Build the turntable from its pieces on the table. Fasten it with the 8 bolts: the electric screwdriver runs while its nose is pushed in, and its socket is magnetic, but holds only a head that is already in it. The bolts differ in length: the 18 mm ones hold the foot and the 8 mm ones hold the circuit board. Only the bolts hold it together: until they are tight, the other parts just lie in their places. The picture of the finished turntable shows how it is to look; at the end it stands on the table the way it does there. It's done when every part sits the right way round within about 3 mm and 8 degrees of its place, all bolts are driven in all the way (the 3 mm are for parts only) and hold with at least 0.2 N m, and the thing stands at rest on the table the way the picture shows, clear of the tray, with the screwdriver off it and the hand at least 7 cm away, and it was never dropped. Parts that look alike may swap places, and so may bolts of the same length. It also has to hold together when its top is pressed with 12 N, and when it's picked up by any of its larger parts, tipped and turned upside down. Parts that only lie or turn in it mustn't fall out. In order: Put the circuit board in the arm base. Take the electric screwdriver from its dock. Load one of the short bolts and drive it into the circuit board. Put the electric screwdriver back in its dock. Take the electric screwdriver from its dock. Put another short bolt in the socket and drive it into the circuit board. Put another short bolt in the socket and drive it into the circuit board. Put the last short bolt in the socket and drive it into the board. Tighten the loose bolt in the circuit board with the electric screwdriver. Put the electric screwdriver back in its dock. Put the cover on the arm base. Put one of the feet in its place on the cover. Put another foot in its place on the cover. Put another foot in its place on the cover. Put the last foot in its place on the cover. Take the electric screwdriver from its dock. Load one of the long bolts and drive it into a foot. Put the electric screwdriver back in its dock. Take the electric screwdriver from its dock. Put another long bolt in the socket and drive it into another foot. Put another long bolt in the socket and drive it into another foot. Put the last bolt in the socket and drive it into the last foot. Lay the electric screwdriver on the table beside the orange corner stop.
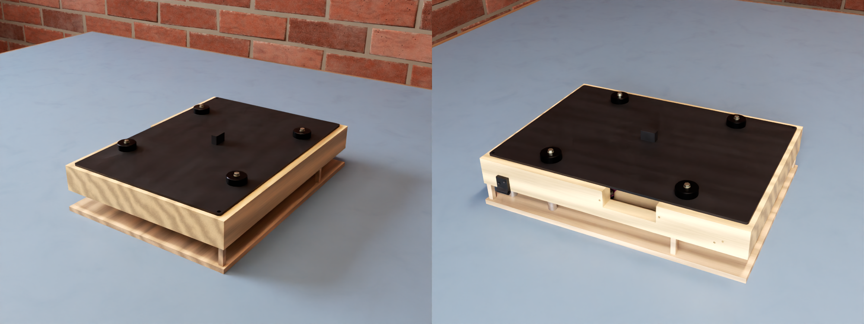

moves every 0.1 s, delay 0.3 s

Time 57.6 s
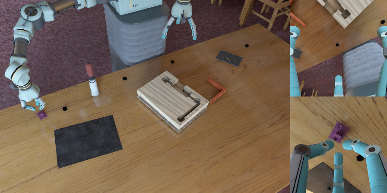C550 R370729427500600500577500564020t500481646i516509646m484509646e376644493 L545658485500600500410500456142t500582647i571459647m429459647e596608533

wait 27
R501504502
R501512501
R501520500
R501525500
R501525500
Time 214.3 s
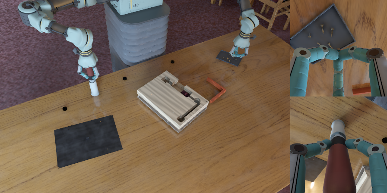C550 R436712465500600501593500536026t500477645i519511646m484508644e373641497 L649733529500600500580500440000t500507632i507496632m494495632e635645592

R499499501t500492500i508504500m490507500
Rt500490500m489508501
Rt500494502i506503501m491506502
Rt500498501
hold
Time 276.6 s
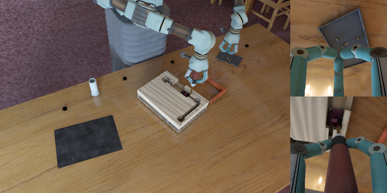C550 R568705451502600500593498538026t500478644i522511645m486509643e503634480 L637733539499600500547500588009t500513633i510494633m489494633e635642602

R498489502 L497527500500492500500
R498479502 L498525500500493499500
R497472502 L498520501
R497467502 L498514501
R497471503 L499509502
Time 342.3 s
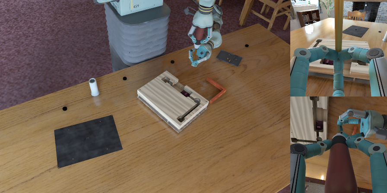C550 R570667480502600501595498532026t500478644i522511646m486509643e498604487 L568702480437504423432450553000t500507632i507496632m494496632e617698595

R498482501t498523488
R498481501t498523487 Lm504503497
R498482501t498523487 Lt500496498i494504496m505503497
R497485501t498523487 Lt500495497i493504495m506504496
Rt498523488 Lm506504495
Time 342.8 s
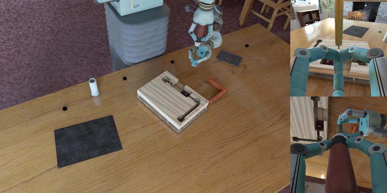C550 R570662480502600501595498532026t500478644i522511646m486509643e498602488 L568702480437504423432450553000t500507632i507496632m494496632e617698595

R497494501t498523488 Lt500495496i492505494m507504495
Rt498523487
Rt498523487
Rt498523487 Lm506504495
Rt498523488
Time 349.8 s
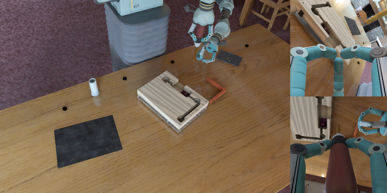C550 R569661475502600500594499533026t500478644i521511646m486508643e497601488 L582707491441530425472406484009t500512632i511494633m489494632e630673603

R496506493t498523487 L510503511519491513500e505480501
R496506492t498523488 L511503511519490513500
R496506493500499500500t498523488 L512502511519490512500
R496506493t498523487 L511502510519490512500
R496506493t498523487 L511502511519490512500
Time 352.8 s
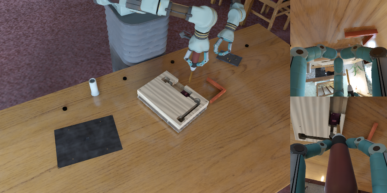C550 R565682455501600500594499535026t500478644i521511646m486508643e496616480 L614720517463579451591520463009t500512632i511494633m489494632e634647612

R496505495t498523487m526486481 L511503511514481506500
R497503494t498523487 L512503510514480506500
R497503495t498523488i471481479 L512503510513480506500
R496503495t498523488 L512502510513479506500
R496504496t498523488m525485481 L511502510512479505500
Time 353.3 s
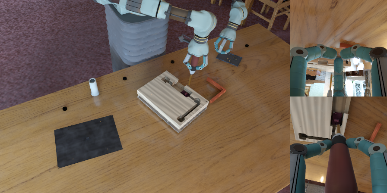C550 R564685453501600500593499536026t500478644i522511646m486509643e496618478 L619722522468585458594533494009t500512632i511494633m489494632e634644613

R496504496t498523487 L510502511512478504500
R496504496500499500500t498523487 L510503511512478503500
R496504496t498523487 L510503511511478503500
R496503496t498523487 L510503511511478503500
R496503496t498523488 L511503511511478503500
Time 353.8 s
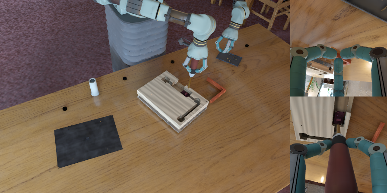C550 R563687450501600500593499536026t500478644i522511646m486509643e496619478 L624724526473589464588538527009t500512632i511494633m489494632e634644613

R497502496t498523488 L511503511511478503500
R497502497t498523487 L511503510511477502500
R497502497t498523487 L510503510511477502500
R497502498t498523487 L510502510510477502500
R497502497t498523487 L510502511510477502500e501496494
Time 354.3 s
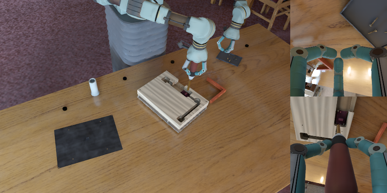C550 R563689448501600500593499537026t500478644i522511646m486509643e497621477 L629726531478593471573535558009t500512632i511494633m489494632e634643613

R497502498t498523488e504510503 L511502512510477502500
R497502499t498523488 L511502512509477501500e501496494
R497503500t498523487e504511503 L511504512509477500500
R497502500t498523487 L510502511508477500500
R497503500t498523487 L510503511508476499500
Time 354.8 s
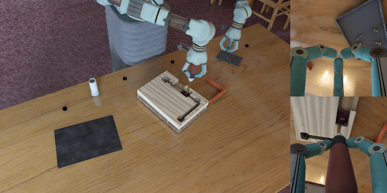C550 R563691446501600500593499537026t500478644i522511646m486509643e497623477 L634728535484596478549527583009t500512632i511494633m489494632e634643613

R497503501t498523487 L510503510507476499500
R498500500t498523488 L511502510507476498500
R498501500t498523488 L511503510507476498500
R498501501t498523487 L512503510507476498500
R498501501t498523487 L512503510507476498500
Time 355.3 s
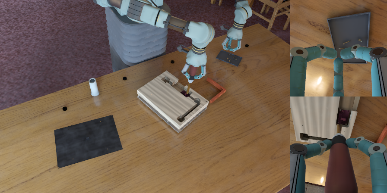C550 R562693446501600500593499537026t500478644i522511646m486509643e497625477 L639730540490598485519517597009t500512632i511494633m489494632e634644613

R498501502t498523487 L512503510507477498500
R497501502t498523488 L510503510507478498500
R497501502t498523488 L509502509506480498500
Rt498523487 L507502507505483498500e501506493
Rt498523487 L506501506504486499500e500512496
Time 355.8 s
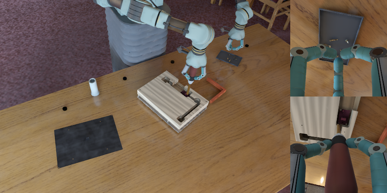C550 R562694446501600500593499537026t500478644i522511646m486509643e498626477 L645732544496600492486507599009t500512632i511494633m489494632e634644612

R497499501t498523487e504503502 L504500505503490499500
R498498502t498523487 Le500510499
Rt498523488i470482479e504498501
Rt498523488e504501501
Rt498523487e503500500
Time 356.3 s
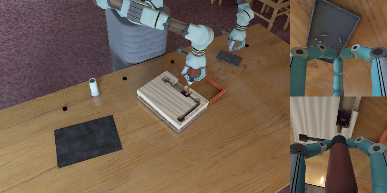C550 R562695446501600500593499537026t500478644i522511646m486509643e497628477 L647733546499600498466501594009t500512632i511494633m489494632e634647612

Rt498523487e503498500
Rt498523487
R497499501t498523488 L499499501501499500500e500506497
Rt498523488 L500499502501497500500e500512499
R498499501t498523488e504505501
Rt498523487 Le500509499
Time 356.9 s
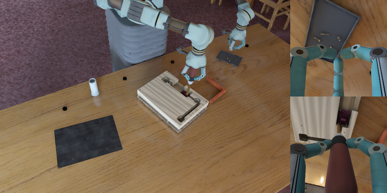C550 R562695446501600500593499537026t500478644i521511646m486509643e498627478 L648733547499600499464501593009t500512632i511494633m489494632e634648612

Rt498523487e503499500 L499497501500499499500
Rt498523487e503501500
R497499502t498523488e503499500
Rt498523488 Le500500496
Rt498523487
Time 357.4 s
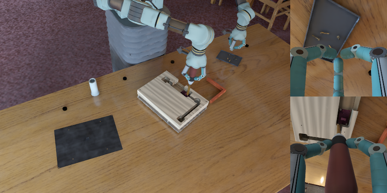C550 R563695446501600500593499537026t500478644i521511646m486509643e498629478 L648733547499600499462500592009t500512632i511494633m489494632e634651613

Rt498523487
Rt498523487
Rt498523488i471481479 L499498501500500500500
Rt498523488
Rt498523487
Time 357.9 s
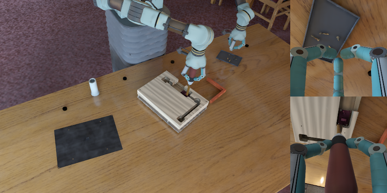C550 R562696446501600500593499537026t500478644i521511646m486509643e498629478 L648733547500600500461500592009t500512632i511494633m489494632e634651613

Rt498523487
Rt498523487
Rt498523487
Rt498523487
Rt498523487
Rt498523487
Rt498523488
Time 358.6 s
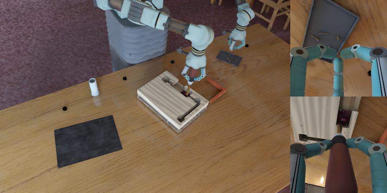C550 R562695446501600500593499537026t500478644i522511646m486509643e498629478 L648733547499600500461500592009t500512632i511494633m489494632e634651613

Rt498523488
Rt498523487
Rt498523487
Rt498523487
Rt498523487
Rt498523487
Rt498523488
Rt498523488
Rt498523487
Rt498523487
Rt498523487
Rt498523487
Rt498523487
Rt498523488
Rt498523488
Rt498523487
Rt498523487
Rt498523487
Rt498523487
Rt498523487
R498500502t498523488
R498503503t498523488
R498505504t498523487
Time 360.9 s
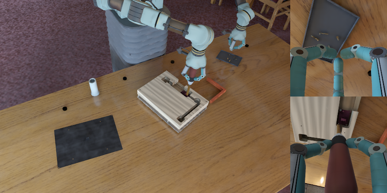C550 R562695446501600500593499537026t500478644i522511646m486509643e498629478 L648733547499600500461500592009t500512632i511494633m489494632e634651613

R498506504t498523487
R497505503t498523487
R497505502t498523487
R497505501t498523487
R498504500t498523488
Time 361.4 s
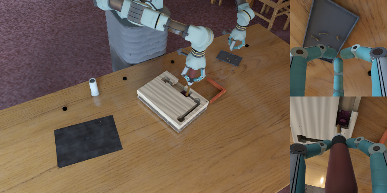C550 R563698446501600500593499537026t500478644i522511646m486509643e498629478 L648733547499600500461500592009t500512632i511494633m489494632e634651613

R498503500t498523488
R498502500t498523487
R498501500t498523487
R498501500t498523487
R499502500t498523487
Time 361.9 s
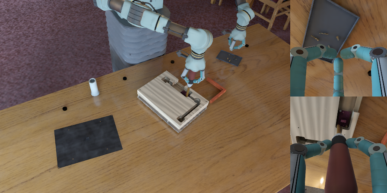C550 R562700446501600500593499537026t500478644i522511646m486509643e498631477 L648733547499600500461500592009t500512632i511494633m489494632e634651613

R498502501t498523488
R498502501t498523488
R497502501t498523487
R498502501t498523487
R498501501t498523487
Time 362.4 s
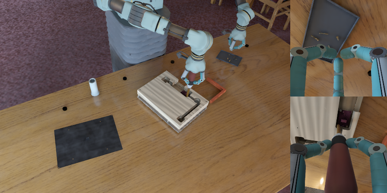C550 R563702446501600500593499537026t500478644i522511646m486509643e498632477 L648733547499600500461500592009t500512632i511494633m489494632e634651613

Rt498523488
R498498502t498523488
Rt498523487i470482479
Rt498523487m525484481
Rt498523487
Rt498523488
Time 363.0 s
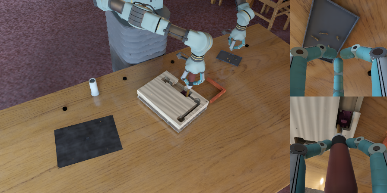C550 R563703446500600501593499537026t500478644i522511646m486509643e499633477 L648733547499600500461500592009t500512632i511494633m489494632e634651613

R497498501t498523488
Rt498523488
Rt498523488
Rt498523488
Rt498523488m525485482
Rt498523488
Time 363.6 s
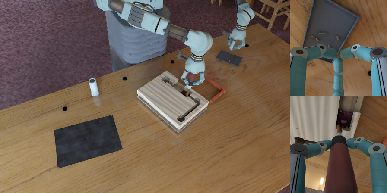C550 R563703446500600501593499537026t500478644i521511646m486508643e498633477 L648733547499600500461500592009t500512632i511494633m489494632e634651613

Rt498523488i471481479
Rt498523488
Rt498523488
Rt498523487
Rt498523487
Rt498523488
Rt498523488
Rt498523488
Rt498523488
Rt498523488
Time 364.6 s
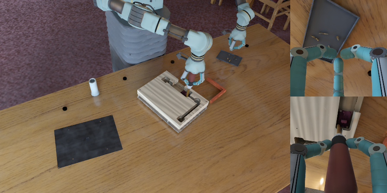C550 R563703446501600501593499537026t500478645i521511646m486508643e498633477 L648733547499600500461500592009t500512632i511494633m489494632e634651613

Rt498523488
Rt498523488
Rt498523488
Rt498523488
Rt498523488
Rt498523488
Rt498523488
Rt498523488
Rt498523488
Rt498523488
Rt498523488
Rt498523488
Rt498523488
Rt498523488
Rt498523488
R498498501t498523488
R498500501t498523488
R498503501t498523488
R498506501t498523488
R498508501t498523488
R498509501t498523487
R498509501t498523487
R498509501t498523488
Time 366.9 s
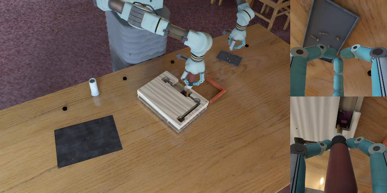C550 R563703446501600500593499537025t500478645i521511645m486508643e498634477 L648733547499600500461500592009t500512632i511494633m489494632e634651613

R498510501t498523488
R498511501t498523488
R498512501t498523488
Ri467483478m524486482
R498512501
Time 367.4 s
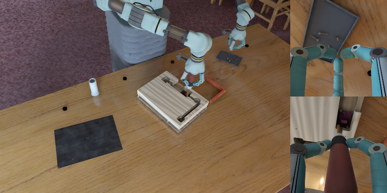C550 R563704446501600500593499537025t500478644i522511645m486509643e499634477 L648733548499600500461500592009t500512632i511494633m489494632e634651613

hold
R498512501
hold
hold
R498512502
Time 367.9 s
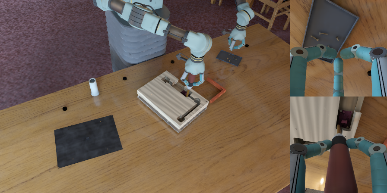C550 R563704445501600500593499537025t500478644i521512645m486509643e499635478 L648733548499600500461500592009t500512632i511494633m489494632e634651613

hold
R498512501
R498512501
hold
hold
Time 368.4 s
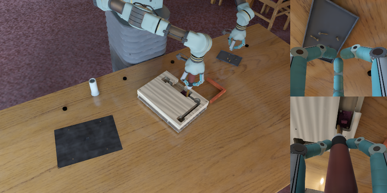C550 R563705446501600500593499537025t500478644i521512645m486508643e499635477 L648733548499600500461500592009t500512632i511494633m489494632e634651612

R498512501
hold
R498512501
hold
R498512501
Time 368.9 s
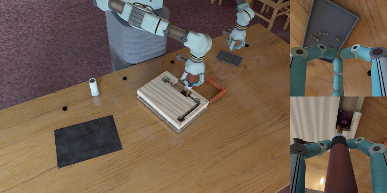C550 R563705446501600500593499537025t500478644i521512645m486508643e499635477 L648733548499600500461500592009t500512632i511494633m489494632e634651612

hold
R498512501
hold
R498512501
R498513501
